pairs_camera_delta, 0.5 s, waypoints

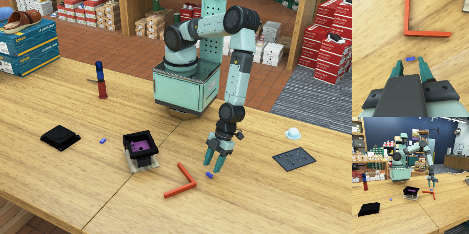R 138 186 1358, -29 90 31, -65 -43 62, 43. Camera 973, 0 -82 -57

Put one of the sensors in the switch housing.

position x=+1 y=+28 z=+18 rotation rx=-0.4 ry=-1.0 rz=-0.7 grip=-1
